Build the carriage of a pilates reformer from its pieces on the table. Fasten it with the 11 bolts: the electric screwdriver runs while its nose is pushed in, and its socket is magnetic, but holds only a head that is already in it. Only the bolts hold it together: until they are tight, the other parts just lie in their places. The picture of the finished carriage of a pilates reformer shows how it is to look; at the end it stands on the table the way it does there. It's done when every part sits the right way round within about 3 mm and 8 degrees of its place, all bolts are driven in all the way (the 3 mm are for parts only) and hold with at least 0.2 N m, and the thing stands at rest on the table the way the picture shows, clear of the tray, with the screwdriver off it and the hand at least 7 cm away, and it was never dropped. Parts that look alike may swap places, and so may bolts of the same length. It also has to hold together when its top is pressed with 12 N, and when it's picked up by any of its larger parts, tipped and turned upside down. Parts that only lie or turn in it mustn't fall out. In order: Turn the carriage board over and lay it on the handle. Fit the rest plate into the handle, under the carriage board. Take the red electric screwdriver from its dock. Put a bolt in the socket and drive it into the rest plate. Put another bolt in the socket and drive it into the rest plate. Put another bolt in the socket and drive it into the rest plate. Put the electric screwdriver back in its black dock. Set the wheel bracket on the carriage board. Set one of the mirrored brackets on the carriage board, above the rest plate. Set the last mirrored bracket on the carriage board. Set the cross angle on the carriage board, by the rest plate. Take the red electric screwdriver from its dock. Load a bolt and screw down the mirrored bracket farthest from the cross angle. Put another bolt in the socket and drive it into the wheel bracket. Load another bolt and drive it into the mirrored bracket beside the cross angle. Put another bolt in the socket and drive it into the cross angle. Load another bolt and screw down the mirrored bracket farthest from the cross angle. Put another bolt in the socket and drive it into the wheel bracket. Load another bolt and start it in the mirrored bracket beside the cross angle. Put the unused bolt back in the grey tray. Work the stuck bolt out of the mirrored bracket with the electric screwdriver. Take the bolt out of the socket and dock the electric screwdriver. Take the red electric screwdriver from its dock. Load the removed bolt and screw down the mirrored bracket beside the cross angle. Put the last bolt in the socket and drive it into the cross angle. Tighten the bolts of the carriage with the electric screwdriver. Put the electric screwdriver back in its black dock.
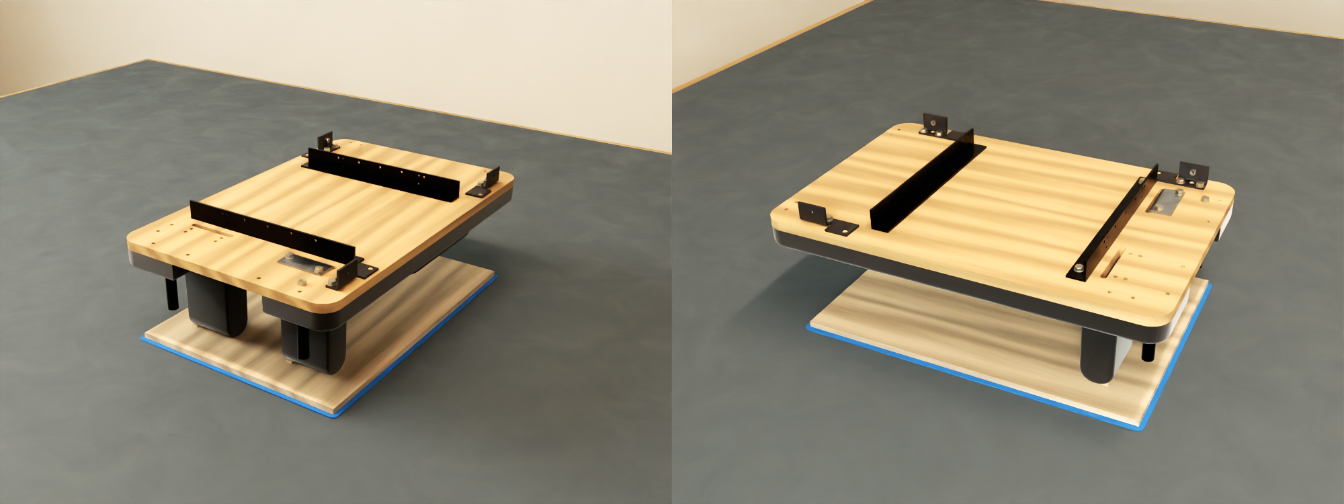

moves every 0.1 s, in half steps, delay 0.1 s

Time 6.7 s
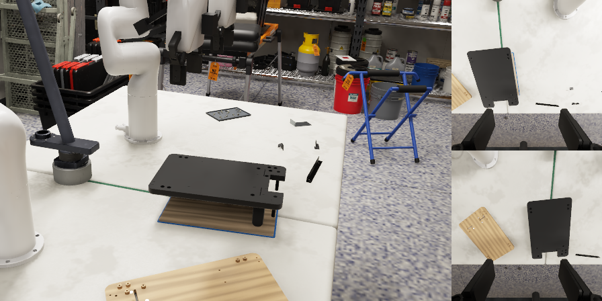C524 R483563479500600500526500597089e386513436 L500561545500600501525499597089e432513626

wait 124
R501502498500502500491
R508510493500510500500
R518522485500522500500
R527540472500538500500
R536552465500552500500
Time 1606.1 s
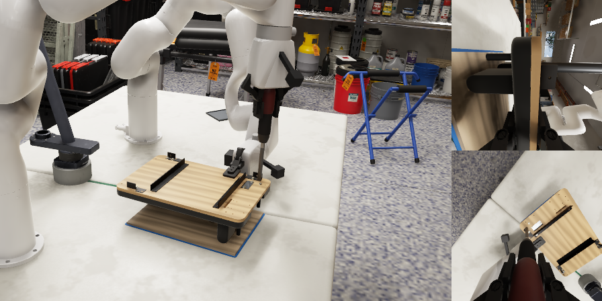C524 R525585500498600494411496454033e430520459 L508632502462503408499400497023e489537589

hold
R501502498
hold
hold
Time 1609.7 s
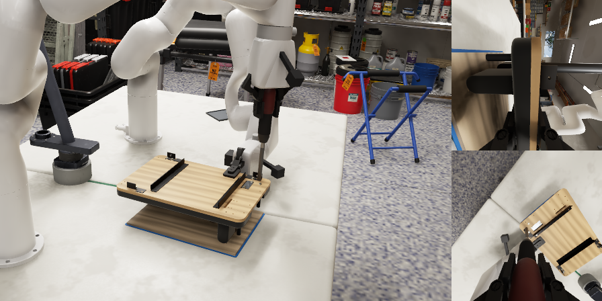C524 R525585500498600494411496454033e430520459 L508632503462502408500400498023e489537589

hold
hold
R500504500
R500502500
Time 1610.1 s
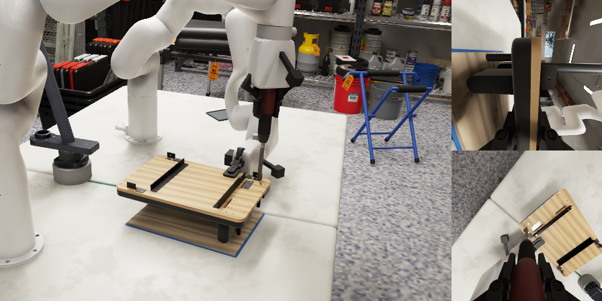C524 R525586500498600494411496454033e430520459 L508632503462502408500400498023e489537589

hold
hold
hold
hold
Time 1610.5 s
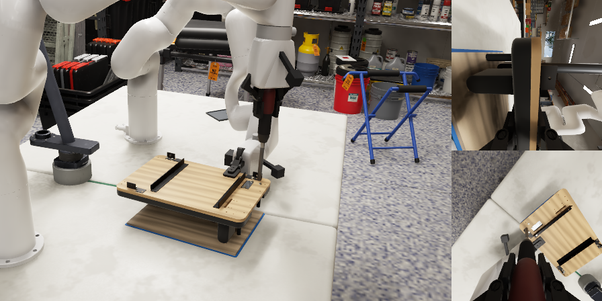C524 R525585500499600494411496454033e430520459 L508632503462502408500400498023e489537589

hold
hold
hold
hold
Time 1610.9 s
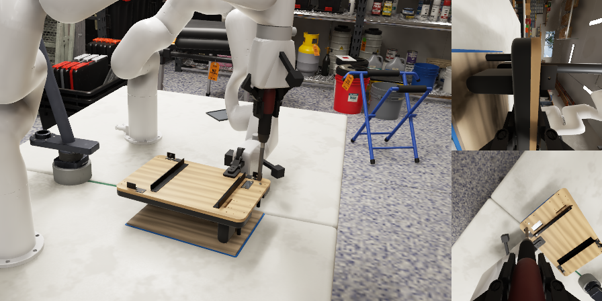C524 R525585500498600494411496454033e430520459 L508632503462502408500400498023e489537589

R501502498
hold
hold
hold
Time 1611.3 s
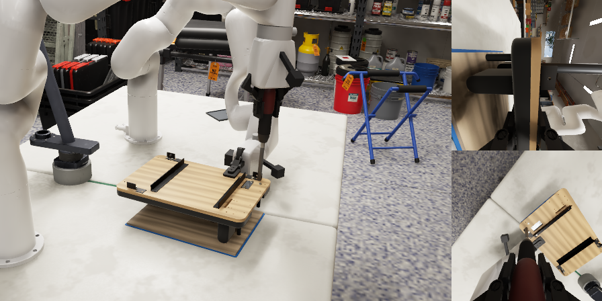C524 R525585500498600494411496454033e430520459 L508632503462502408500400498023e489537589

hold
hold
hold
hold
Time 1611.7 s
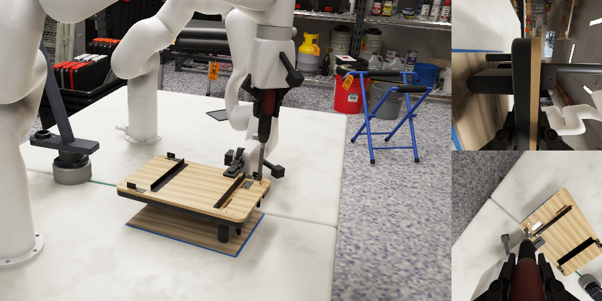C524 R525585500498600494411496454033e430520459 L508632503462503408500400497023e489537589

hold
hold
hold
hold
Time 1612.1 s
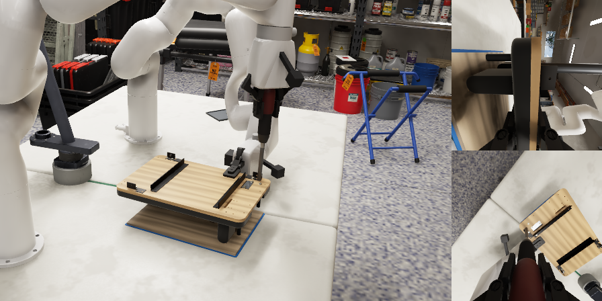C524 R525585500498600494411496454033e430520459 L508632503462502408500400497023e489537589

hold
hold
hold
hold
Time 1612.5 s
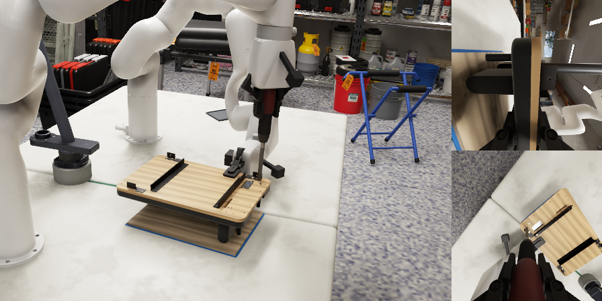C524 R525586500499600494411496454033e430520458 L508632503462502408500400498023e489537589

hold
hold
R500504500
R500502500
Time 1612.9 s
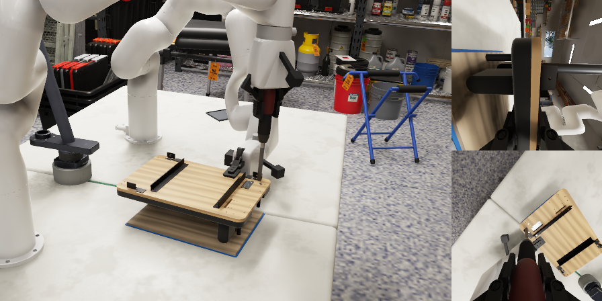C524 R525586500498600494411496454033e430520459 L508631503462503408500400497023e489537589

hold
hold
hold
hold
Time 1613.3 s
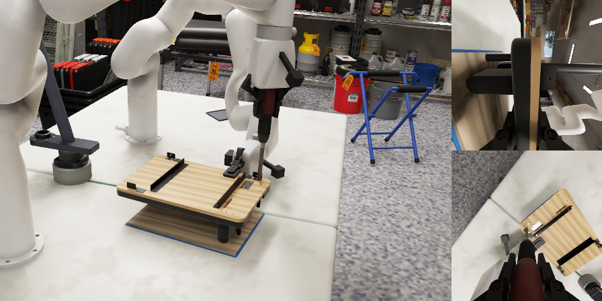C524 R525585500498600494411496454033e430520459 L508632503462502408500400498023e489537589

hold
hold
hold
hold
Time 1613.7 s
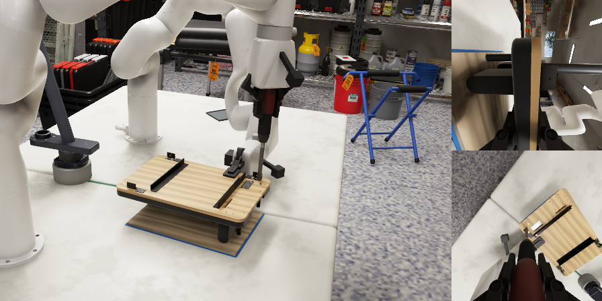C524 R525585500498600494411495454033e430520459 L508631502462503408500400497023e489537589

hold
hold
hold
hold
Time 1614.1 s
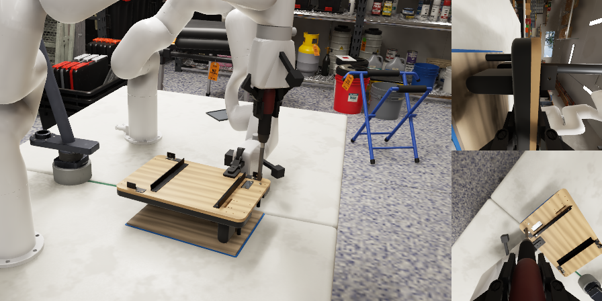C524 R525585500498600493411495454033e430520459 L508632502462502408500400498023e489537589

L499500497
R500504500
R500502500
hold
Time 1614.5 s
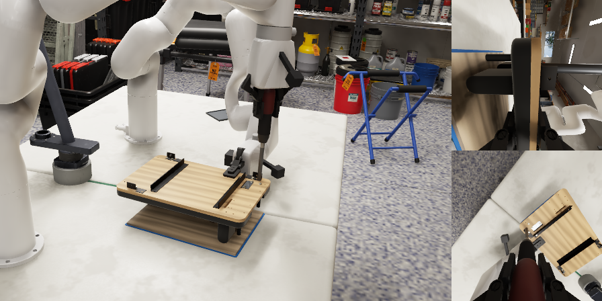C524 R525585500498600493411495454033e430520459 L508632502462502408500400498023e489537589

hold
R500502500
hold
hold
